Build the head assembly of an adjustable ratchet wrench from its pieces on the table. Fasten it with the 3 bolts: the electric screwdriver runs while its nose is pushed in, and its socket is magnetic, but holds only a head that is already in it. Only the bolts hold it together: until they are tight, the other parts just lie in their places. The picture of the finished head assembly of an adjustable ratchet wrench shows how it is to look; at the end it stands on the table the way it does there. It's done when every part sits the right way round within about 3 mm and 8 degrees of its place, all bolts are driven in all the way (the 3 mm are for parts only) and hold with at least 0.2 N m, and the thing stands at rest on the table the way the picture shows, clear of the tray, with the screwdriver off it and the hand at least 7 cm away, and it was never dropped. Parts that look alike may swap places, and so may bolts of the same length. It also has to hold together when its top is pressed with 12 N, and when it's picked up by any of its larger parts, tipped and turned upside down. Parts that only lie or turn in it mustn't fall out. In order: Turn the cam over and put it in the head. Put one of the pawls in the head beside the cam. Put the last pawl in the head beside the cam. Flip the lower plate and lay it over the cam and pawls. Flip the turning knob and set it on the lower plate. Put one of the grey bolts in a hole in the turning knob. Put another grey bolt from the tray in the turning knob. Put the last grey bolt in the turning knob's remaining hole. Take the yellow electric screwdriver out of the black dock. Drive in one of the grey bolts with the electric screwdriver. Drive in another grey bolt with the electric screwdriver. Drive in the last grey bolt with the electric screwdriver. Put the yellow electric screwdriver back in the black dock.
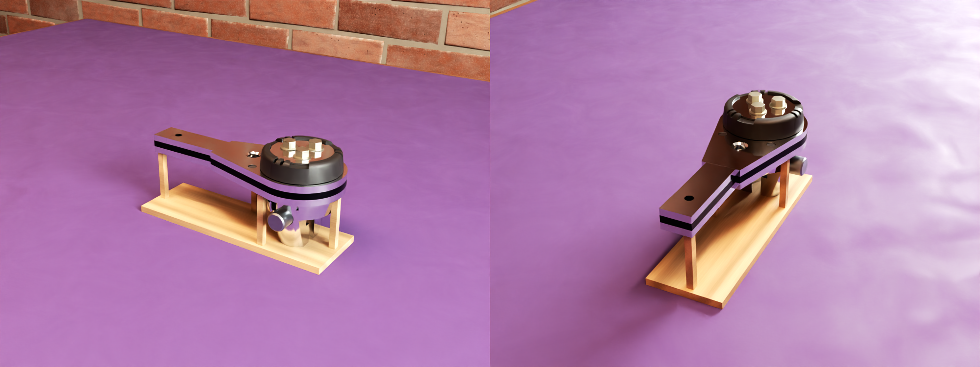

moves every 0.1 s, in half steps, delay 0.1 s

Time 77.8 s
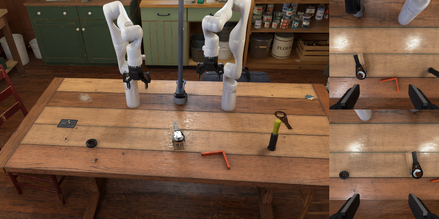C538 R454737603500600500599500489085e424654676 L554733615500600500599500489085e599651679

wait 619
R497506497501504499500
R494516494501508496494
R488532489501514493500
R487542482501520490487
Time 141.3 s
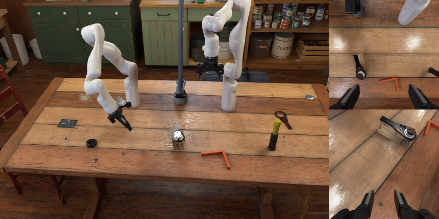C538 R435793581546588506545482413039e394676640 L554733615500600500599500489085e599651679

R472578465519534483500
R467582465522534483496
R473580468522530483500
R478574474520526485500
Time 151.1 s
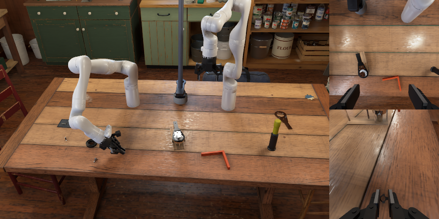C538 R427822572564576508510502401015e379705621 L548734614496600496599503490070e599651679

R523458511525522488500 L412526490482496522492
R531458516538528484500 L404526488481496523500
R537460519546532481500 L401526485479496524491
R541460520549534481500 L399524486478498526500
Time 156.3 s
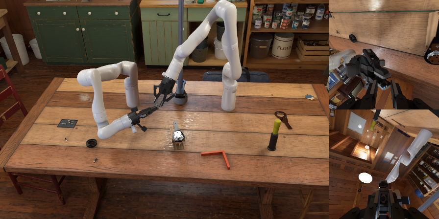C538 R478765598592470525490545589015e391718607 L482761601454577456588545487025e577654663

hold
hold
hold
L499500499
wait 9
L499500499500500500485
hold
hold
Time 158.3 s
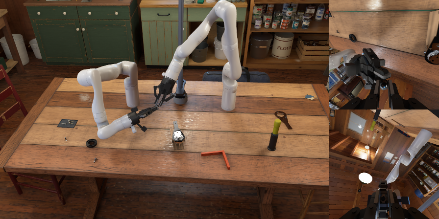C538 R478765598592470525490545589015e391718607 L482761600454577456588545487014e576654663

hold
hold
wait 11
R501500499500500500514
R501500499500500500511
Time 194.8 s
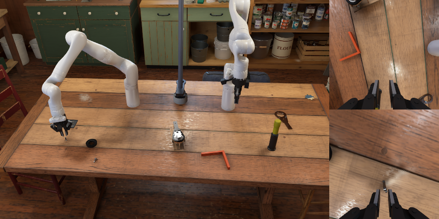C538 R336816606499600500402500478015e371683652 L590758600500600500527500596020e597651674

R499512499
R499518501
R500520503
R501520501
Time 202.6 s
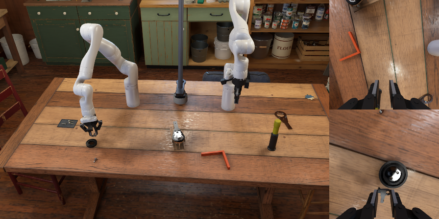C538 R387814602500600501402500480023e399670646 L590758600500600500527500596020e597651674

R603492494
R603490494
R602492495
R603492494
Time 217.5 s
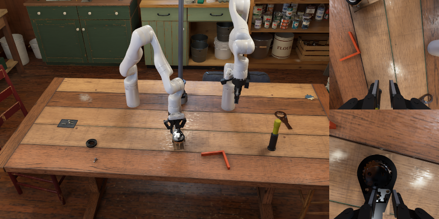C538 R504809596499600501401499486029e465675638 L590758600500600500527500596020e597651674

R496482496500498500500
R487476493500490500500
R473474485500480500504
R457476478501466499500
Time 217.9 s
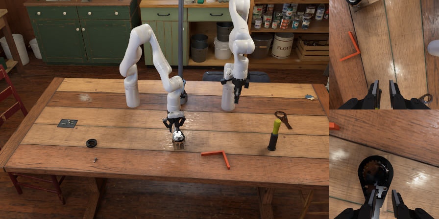C538 R501804594499600500403499476032e462673639 L590758600500600500527500596020e597651674

R440476470501454499503e435494481
R432480467500446500500e415500470
R427484463500442500500e403508462
R424488460500438500500e395516459
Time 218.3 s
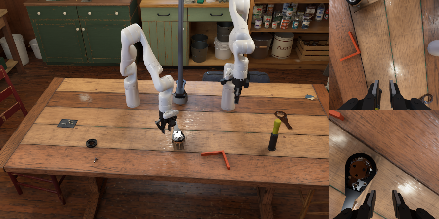C538 R488800588499600500418499443032e445673633 L590758600500600500527500596020e597651674

R423490459501436499503e390524461
R424492460501438499500e390532461
R424494460500440500504e389542462
R426494462500440500500e392548465
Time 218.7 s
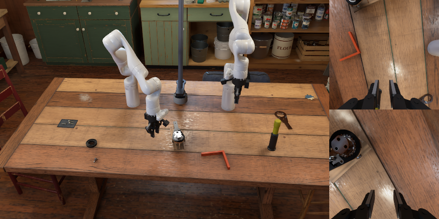C538 R471798579500600500452500412036e421679625 L590758600500600500527501596020e597651674

R427494463501442501500e396556469
R430496466501444501500e402562472
R434500467500448500500e410566475
R434502467500450500503e418568479
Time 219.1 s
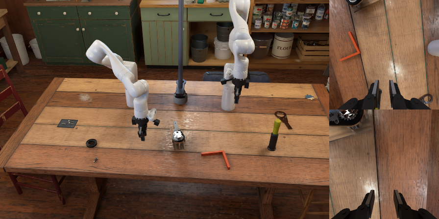C538 R455797571500600499493499400036e400691620 L590758600500600500527500596020e597651674

R437504470501452501500e427572480
R441504471501452501500e436574480
R447504474501454501500e446572481
R451504475501458501500e456566485
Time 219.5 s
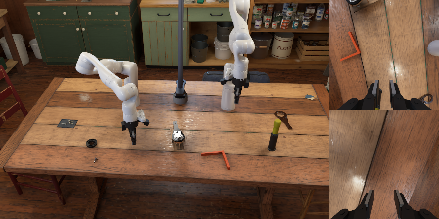C538 R442796564500600499529499404039e385706616 L590758600500600500527500596020e597651674

R456506477501460501500e464558488
R456506477501462501503e472548492
R457504478500462500500e477540495
R456504480500464500500
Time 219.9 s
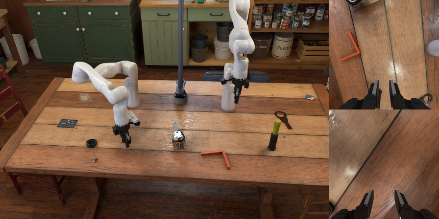C538 R432797559500600500555499417042e378717615 L590758600500600500527500596020e597651674

R454504478501464501500
R456502477501464501500e486526497
R454502478500464500500e483532497
R453504480499464501500
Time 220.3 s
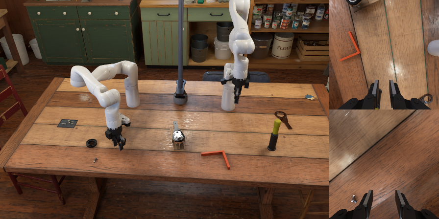C538 R421798553501600500578500437042e374723615 L590758600500600500527500596020e597651674

R454504478499464501505
R457502478500464500500e490526496
R454502478500464500500
R463502481499468501500
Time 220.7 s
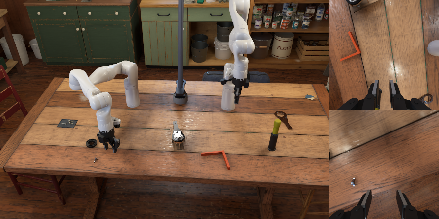C538 R413798549501600500591499458047e371727615 L590758600500600500527500596020e597651674

R476502485499478501497
R487504490501488501500
R491500494501494501500
R496498496499496501500
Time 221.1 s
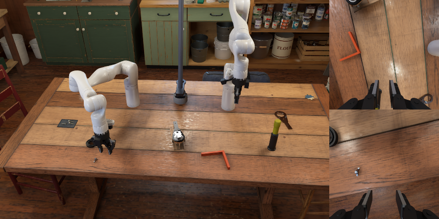C538 R409798546500600501595500468044e372728614 L590758600500600500527500596020e597651674

hold
hold
hold
hold
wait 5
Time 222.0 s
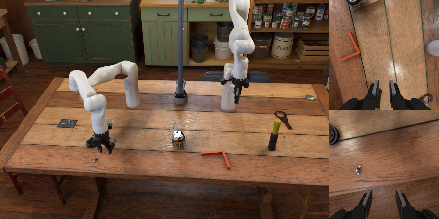C538 R409798546500600500595500469044e372728614 L590758600500600500527500596020e597651674

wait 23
R500500500500500500503
R497504503e494510500
R490508507500500500489
R478518515
R465526522500500500478
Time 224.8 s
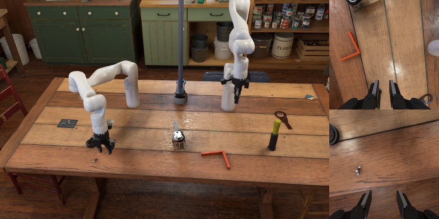C538 R407799547500600500595500469047e369730616 L590758600500600500527500596020e597651674

R452536532
R444540535501500499492
R444540535e450528541
R451542533500500500496
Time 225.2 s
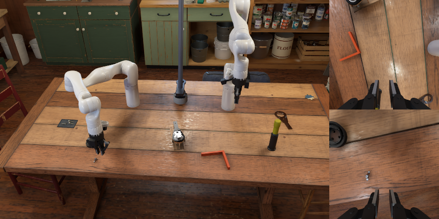C538 R395808554500600500595500469019e359734623 L590758600500600500527500596020e597651674

R462538525
R473532516
R486522509
R494512503
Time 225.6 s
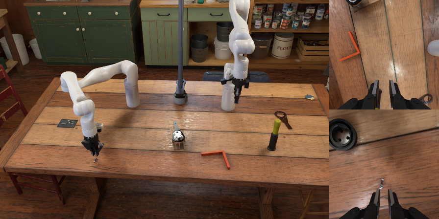C538 R389815558500600500595500469015e354738628 L590758600500600500527500596020e597651674

R497504500
hold
R500502500
hold
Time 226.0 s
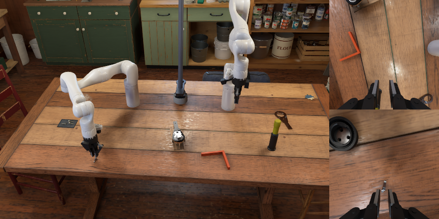C538 R389816558500600500595500469015e354738628 L590758600500600500527500596020e597651674

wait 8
R500502500
R500508500
R499514501
R499520501e494520503
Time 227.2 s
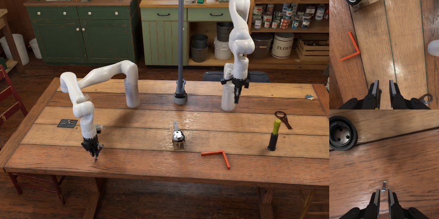C538 R389817558500600500595500469015e354739628 L590758600500600500527500596020e597651674

R499522501499502499500
R501520501
R499514499500500500500
R497506500
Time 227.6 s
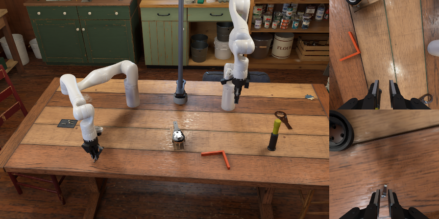C538 R389821559501600500595499468015e353742628 L590758600500600500527500596020e597651674

R494502503
R492500503
R489500503500500500503
R490502502
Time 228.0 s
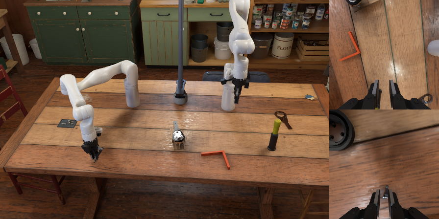C538 R388822559500600500595500469015e352742629 L590758600500600500527500596020e597651674

R493502502500500500508
R496504501
R499504501500500500505
R499504501
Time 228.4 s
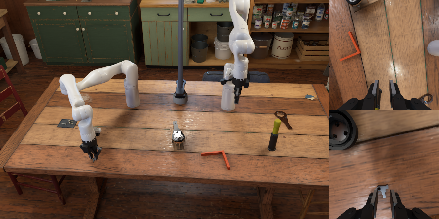C538 R386822559501600500595499469027e351743630 L590758600500600500527500596020e597651674

R500504500500500500505
R497504500
R497502500500500500503
R497500500
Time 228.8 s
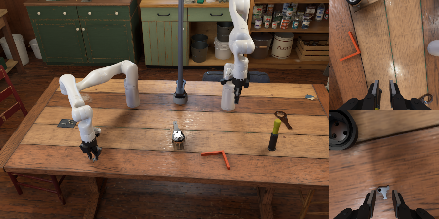C538 R386823559501600500595499469035e351743630 L590758600500600500527500596020e597651674

hold
R499500501
hold
hold
hold
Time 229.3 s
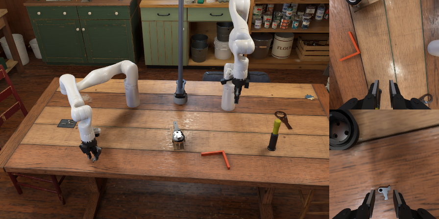C538 R385823560500600500595499469034e351743630 L590758600500600500527500596020e597651674

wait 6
R500502500
R501506499
R501510499
R501510501
R499506501501500501500
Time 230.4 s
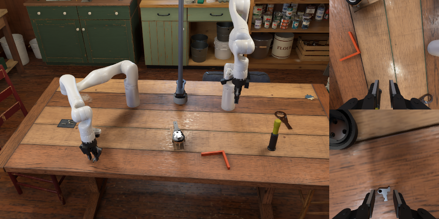C538 R386825559500600500595500469035e351744630 L590758600500600500527500596020e597651674

hold
hold
R500500500
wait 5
R500500500500500500483
hold
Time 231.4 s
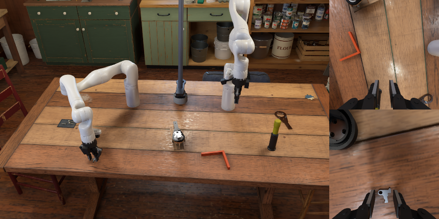C538 R385825560500600501595500469034e351744630 L590758600500600500527500596020e597651674

hold
hold
hold
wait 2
R500500500500500500490
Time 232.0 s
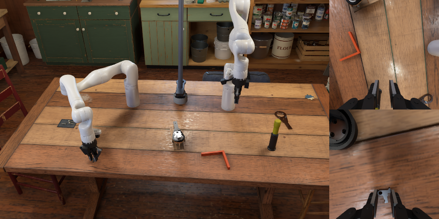C538 R385825560500600501595500469023e351744630 L590758600500600500527500596020e597651674

hold
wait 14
R500498500
R500492500
R504482501500502500500
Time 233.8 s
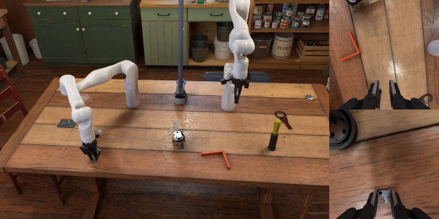C538 R385825560500600501595500469023e351743630 L590758600500600500527500596020e597651674

R513472504500508500500e501488501
R527466507500516500500
R543460511500528500500e514444497
R555456515500534500500e524416498
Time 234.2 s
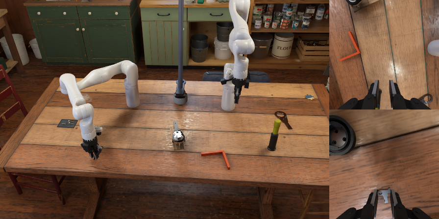C538 R389819561500600500592500460023e353737629 L590758600500600500527500596020e597651674

R560462519500538500500e530412498
R561470520500538500500e535418498
R564472520501538499500e541418498
R568470519500540497500e549414498
